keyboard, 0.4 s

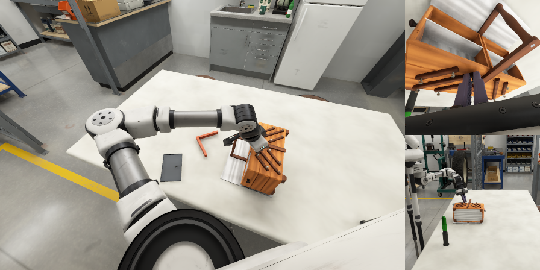R 219 495 365, 45 87 19, -39 0 92, 6. Base. Head -16 49. Camera 669, 0 76 65, 100 0 0

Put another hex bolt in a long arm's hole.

> d2 f5 x3
